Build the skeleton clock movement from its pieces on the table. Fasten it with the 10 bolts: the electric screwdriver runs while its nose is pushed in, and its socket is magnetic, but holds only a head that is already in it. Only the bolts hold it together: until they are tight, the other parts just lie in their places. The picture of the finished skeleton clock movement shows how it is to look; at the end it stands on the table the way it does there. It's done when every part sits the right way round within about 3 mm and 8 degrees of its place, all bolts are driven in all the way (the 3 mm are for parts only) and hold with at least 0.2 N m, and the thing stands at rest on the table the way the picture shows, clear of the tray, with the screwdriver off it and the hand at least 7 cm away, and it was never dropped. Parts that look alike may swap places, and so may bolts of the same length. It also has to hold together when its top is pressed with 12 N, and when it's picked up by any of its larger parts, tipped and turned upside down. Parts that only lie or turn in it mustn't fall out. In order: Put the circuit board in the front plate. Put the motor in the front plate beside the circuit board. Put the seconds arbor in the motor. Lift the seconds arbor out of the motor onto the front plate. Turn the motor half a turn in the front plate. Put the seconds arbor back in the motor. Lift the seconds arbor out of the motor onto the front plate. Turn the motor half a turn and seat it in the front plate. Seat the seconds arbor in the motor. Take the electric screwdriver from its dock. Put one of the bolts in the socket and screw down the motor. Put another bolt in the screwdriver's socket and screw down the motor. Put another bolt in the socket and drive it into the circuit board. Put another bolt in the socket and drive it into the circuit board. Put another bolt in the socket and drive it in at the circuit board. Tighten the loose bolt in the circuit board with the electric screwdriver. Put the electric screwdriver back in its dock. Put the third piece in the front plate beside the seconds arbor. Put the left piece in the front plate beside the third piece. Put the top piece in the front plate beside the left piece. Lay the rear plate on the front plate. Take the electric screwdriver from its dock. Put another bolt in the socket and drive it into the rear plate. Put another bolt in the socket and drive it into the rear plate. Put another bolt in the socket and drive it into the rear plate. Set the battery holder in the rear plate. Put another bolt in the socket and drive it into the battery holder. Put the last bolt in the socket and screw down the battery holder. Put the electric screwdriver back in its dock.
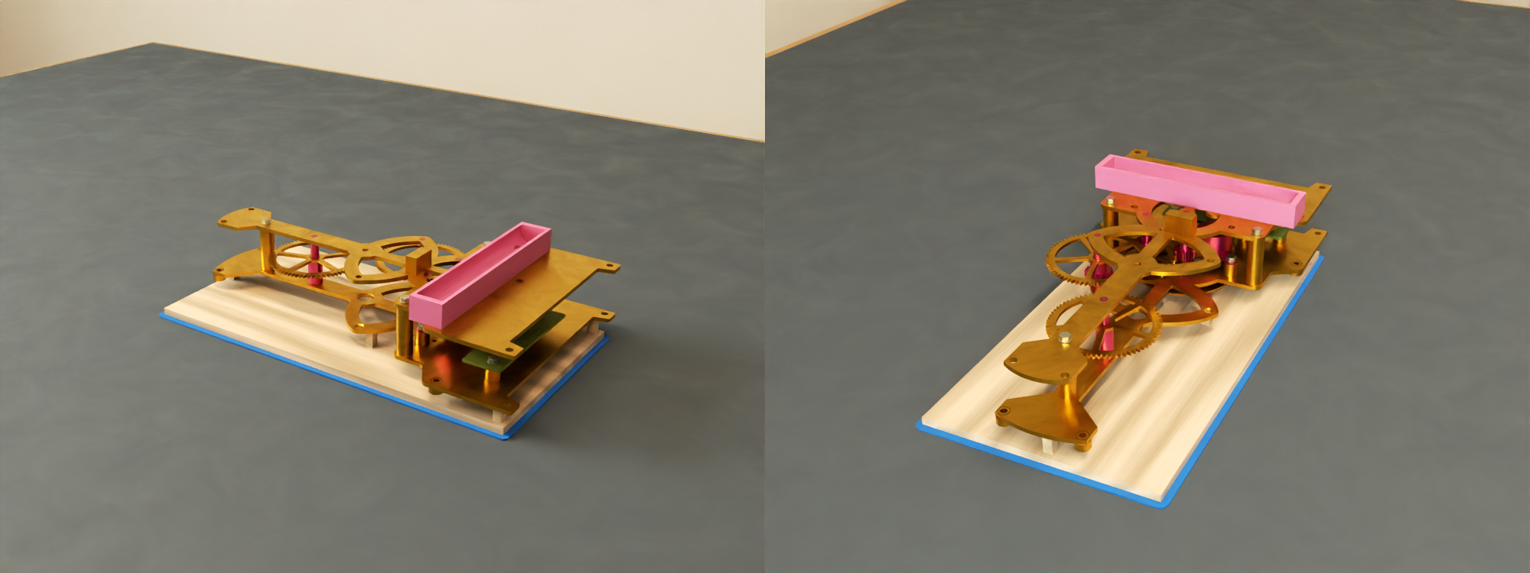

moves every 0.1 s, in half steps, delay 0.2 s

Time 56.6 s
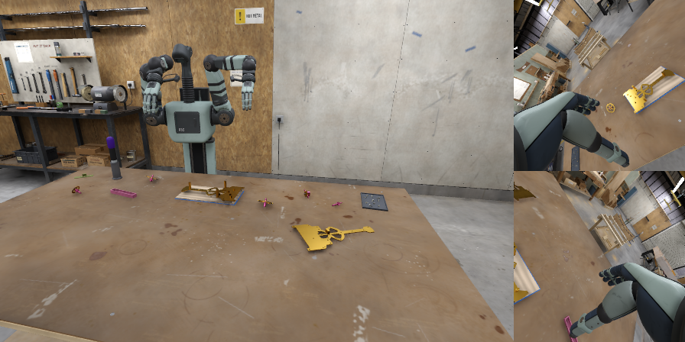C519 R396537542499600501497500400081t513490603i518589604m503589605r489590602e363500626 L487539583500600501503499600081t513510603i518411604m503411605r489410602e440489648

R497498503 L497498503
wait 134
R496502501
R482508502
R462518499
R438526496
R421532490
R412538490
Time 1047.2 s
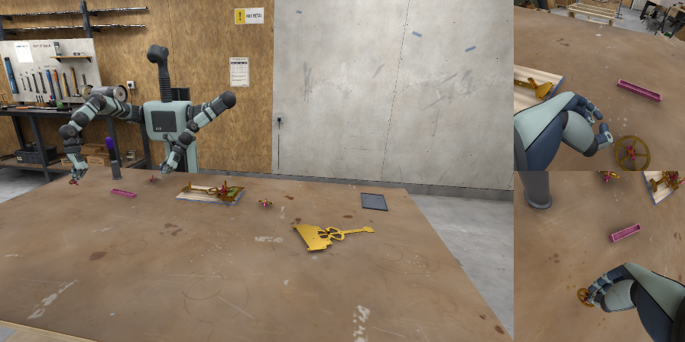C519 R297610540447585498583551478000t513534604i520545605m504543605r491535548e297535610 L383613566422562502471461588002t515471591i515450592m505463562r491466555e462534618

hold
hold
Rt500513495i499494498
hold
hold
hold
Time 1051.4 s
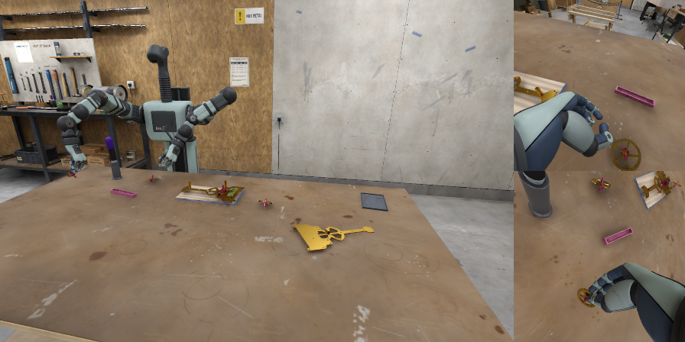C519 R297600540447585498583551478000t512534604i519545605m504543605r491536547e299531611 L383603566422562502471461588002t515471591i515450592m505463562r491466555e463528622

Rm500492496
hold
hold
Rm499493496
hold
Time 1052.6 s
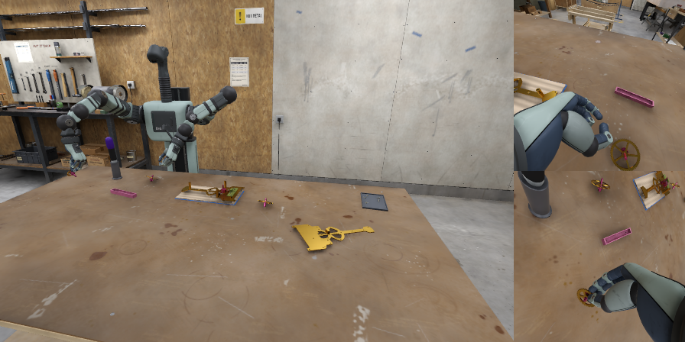C519 R298600539448585498584550478000t512534604i519545605m507543605r491536547e302531611 L384602565422563502471462588002t515471591i515450592m505463562r491466555e465528622

Rm498493496 B506546500
B508553500
B509558500
Rm498492496 B509562500
B509563499
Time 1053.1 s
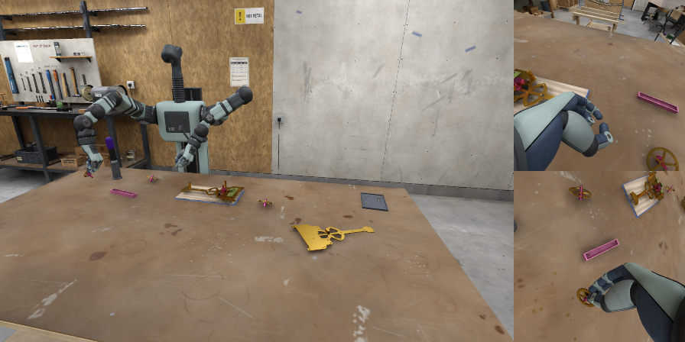C519 R324600534448585498584550478000t513534604i519545605m506543605r491536547e326531605 L410602560422563502471462588002t515471591i515450592m505463562r491466555e490528616

B509563499
Rm499492495 B509560500
B508557500
B507550500
B506542500
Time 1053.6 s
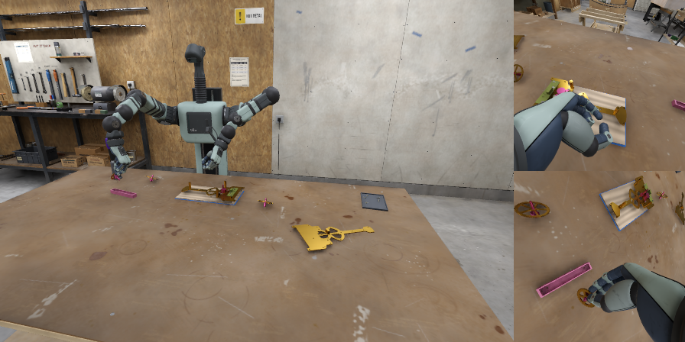C519 R360600526448585498583551478000t513534604i519545605m505542605r491536547e359531599 L446603552422562502471461588002t515471591i515450592m505463562r491466555e523528609

B505532500
B503521500
B501510500
hold
hold
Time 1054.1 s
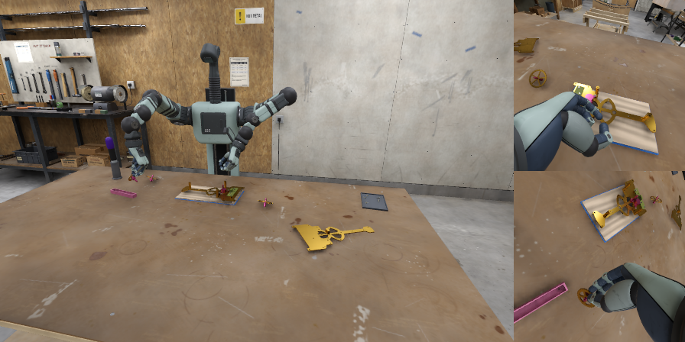C519 R372600524448585498583551478000t513534604i519545605m505542605r491536547e374531595 L458603549422562502471461588002t515471591i515450592m505463562r491466555e538528606

hold
Ri499495498
hold
hold
hold
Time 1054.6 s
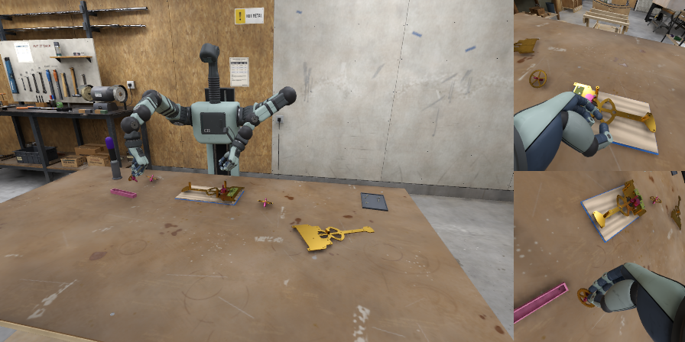C519 R372600524448585498583551478000t513534604i519545605m505542605r491536547e374531595 L458602549422562502471461588002t515471591i515450592m505463562r491466555e538528606

hold
hold
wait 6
Rm499493496
hold
hold
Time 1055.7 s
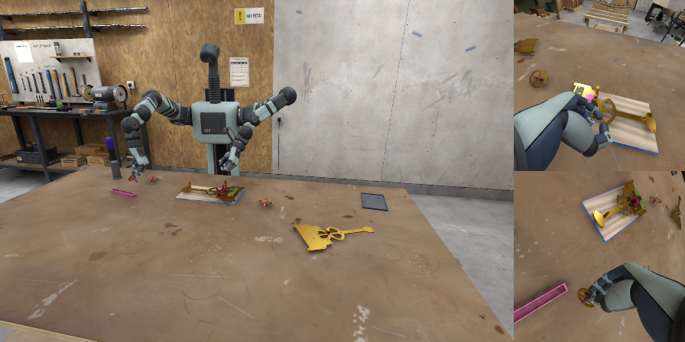C519 R372600524448585498583551478000t513534604i519545605m505542605r491536547e374531595 L458602550422562502471461588002t515471591i515450592m505463562r491466555e538528606

Rt500513495
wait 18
Lt500502500i500498500
R500496506496500496500 L494494503497502497500t500504500i500496500
R502492510493498493500t499513495 L487488504494504497500
R502486516488496489500 L480480506491506495500i499498500
R502484518484496485500 L476474508490506493500
R500480520483496481500m499492496 L472468509487508490500
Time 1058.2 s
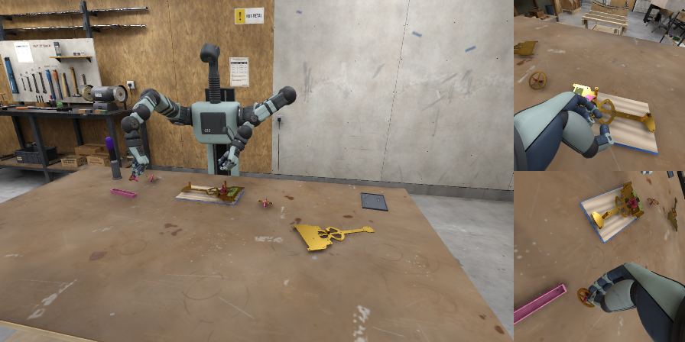C519 R373599525452587493586546477000t512534604i519545605m505543605r491536547e368527598 L456600550423564502473465590008t515475591i515446592m505463562r491466555e536526606

R502480524480494478500t500513495 L466464509484510488500
R505476527474494475500 L461460509483512486500
R508474530471494472500 L458458512481514488500
R506474531473492471500m500492495 L456456514480514486500
R506474531473492471500 L459456514480514486500
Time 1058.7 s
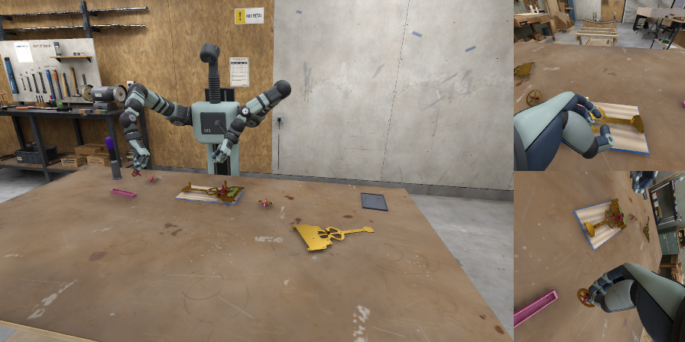C519 R374593530472592471594521474000t512534604i519545605m505542605r491536547e345524612 L446591552431572499479482596008t515475591i515446592m505463562r491466555e528518606

R508474530473494471500 L462454513480514486500
R509476531473494471500m498493496 L462452513480514486500
R509474531471492472500 L458454512480514486500
R508476532471492472500 L456456511480514486500
R506478531473492471500m499492496 L459458514480512486500
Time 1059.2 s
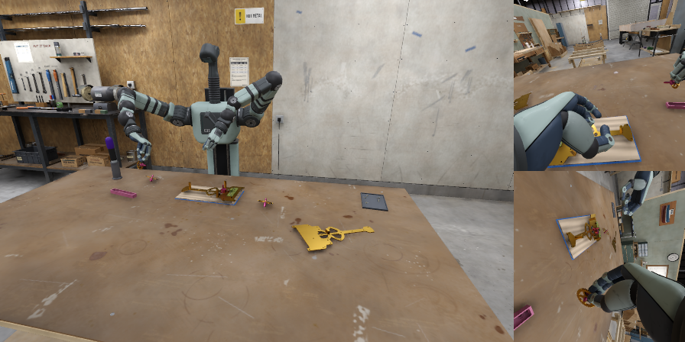C519 R377586537498584447597489479000t513534604i519545605m506543605r491536547e326532629 L435579555440580493491502600008t515475591i515446592m505463562r491466555e516507609

R506480528473492471500 L459456516480512486500
R506480528473494471500 L459456514480514486500
R509478528471494472500 L458454512481514488500
R510478527471492472500 L459456514483514486500
R513478527471492472500 L462456513480514486500
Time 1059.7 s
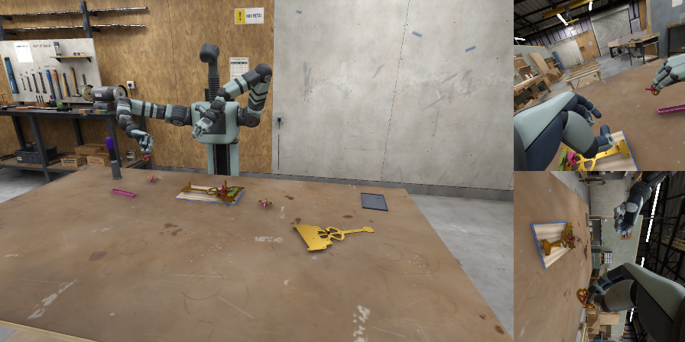C519 R379581544520567429592462490000t512534604i519545605m506543605r491536547e316547642 L425569558449584485504520598008t515475591i515446592m505463562r491466555e505500615

R510478527473492471500 L461458512480514486500e466486515
R510476527473492471500 L461460512480514486500
R512478525471492472500m498492495 L459460514480514486500
R512478522471494472500 L461458515480512486500
R510480524471494472500t501513495 L459456516480514486500e475498503
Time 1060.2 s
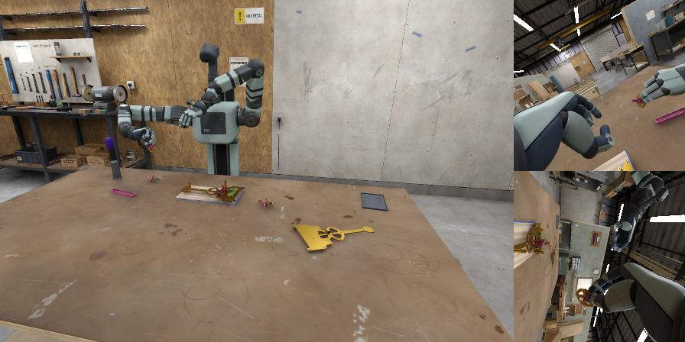C519 R383573550541535416578438512000t512534604i519545605m506543605r491536547e313555648 L413557561458587475522537590008t515475591i515446592m505463562r491466555e496495621

R510480527471492472500 L458454515480514486500e481504493
R513478527470492471500 L461456512481514488500e481506490
R515478525473494471500 L461460512481514488500
R513482524475494474500 L463470509483512489500e470500502
R512484522477494478500 L468482505486508492500
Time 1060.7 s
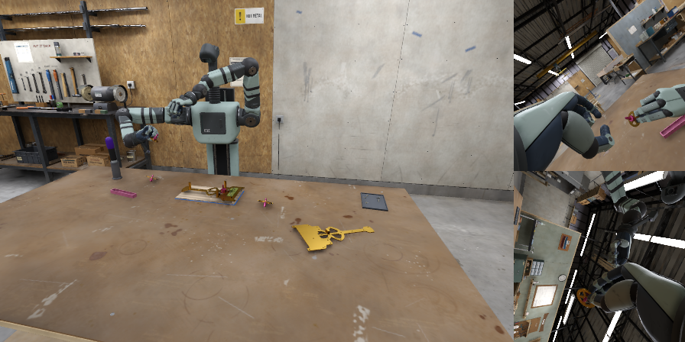C519 R385567556550503414560427532000t512534604i519545605m504542605r491536547e315560641 L402546564465587465537548580008t515475591i515446592m505463562r491466555e490494622

R510486518480496481500 L479502496491504495500
R509486514484496485500 L491516492
R506488511487496488500e508520483 L498520493
R504490510490498490500 L501514496e494508486
Rt500514495 L501508499
